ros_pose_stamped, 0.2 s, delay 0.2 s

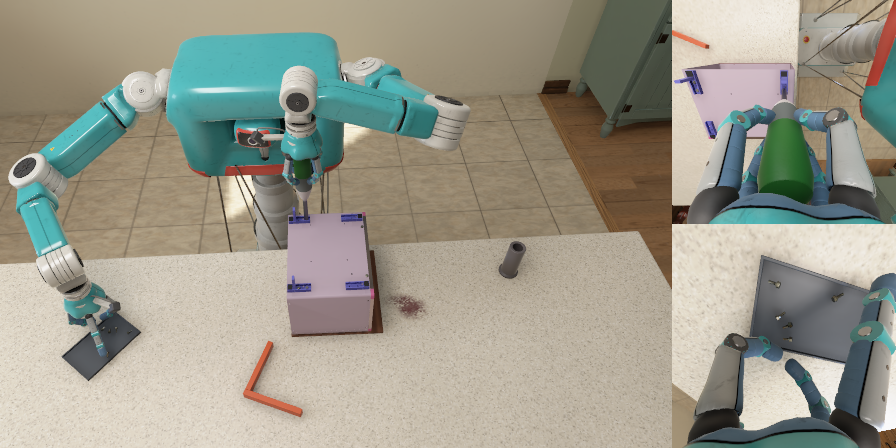R 501 -381 34, 0 0 -100, 37 -93 0, 9, tips 0 -11 111, 96 0 108, 0 11 111, -96 0 108. L 334 110 313, 0 -2 -100, -71 -71 1, 28, tips 0 23 122, 21 0 123, 0 -19 122, -21 0 122. Base. Camera 1139 148 1088, -65 2 -76, 5 100 -1
right_pose: {position: {x: 0.5013, y: -0.3814, z: 0.0336}, orientation: {x: 0.982, y: 0.189, z: 0.001, w: 0.001}}
right_gripper: {position: 0.0087}
right_thumb: {thumb_x: 0.0000, thumb_y: -0.0111, thumb_z: 0.1108}
right_index: {index_x: 0.0965, index_y: 0.0000, index_z: 0.1083}
right_middle: {middle_x: 0.0000, middle_y: 0.0109, middle_z: 0.1109}
right_ring: {ring_x: -0.0962, ring_y: 0.0000, ring_z: 0.1084}
left_pose: {position: {x: 0.3336, y: 0.1097, z: 0.3125}, orientation: {x: 0.924, y: -0.383, z: 0.002, w: 0.008}}
left_gripper: {position: 0.0283}
left_thumb: {thumb_x: 0.0000, thumb_y: 0.0232, thumb_z: 0.1220}
left_index: {index_x: 0.0211, index_y: 0.0000, index_z: 0.1226}
left_middle: {middle_x: 0.0000, middle_y: -0.0186, middle_z: 0.1220}
left_ring: {ring_x: -0.0212, ring_y: 0.0000, ring_z: 0.1223}
base: {forward: 0.0000, left: 0.0000, turn_left: 0.000}

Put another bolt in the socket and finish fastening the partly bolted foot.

right_pose: {position: {x: 0.5024, y: -0.3811, z: 0.0327}, orientation: {x: 0.982, y: 0.189, z: 0.000, w: 0.001}}
right_gripper: {position: 0.0090}
right_thumb: {thumb_x: 0.0000, thumb_y: -0.0113, thumb_z: 0.1109}
right_index: {index_x: 0.0964, index_y: 0.0000, index_z: 0.1084}
right_middle: {middle_x: 0.0000, middle_y: 0.0114, middle_z: 0.1109}
right_ring: {ring_x: -0.0965, ring_y: 0.0000, ring_z: 0.1082}
left_pose: {position: {x: 0.3354, y: 0.1103, z: 0.3200}, orientation: {x: 0.924, y: -0.382, z: 0.001, w: 0.008}}
left_gripper: {position: 0.0136}
left_thumb: {thumb_x: 0.0000, thumb_y: 0.0001, thumb_z: 0.1090}
left_index: {index_x: -0.0189, index_y: -0.0050, index_z: 0.0916}
left_middle: {middle_x: -0.0010, middle_y: 0.0190, middle_z: 0.0926}
left_ring: {ring_x: 0.0178, ring_y: -0.0050, ring_z: 0.0938}
base: {forward: -0.0001, left: 0.0000, turn_left: 0.000}
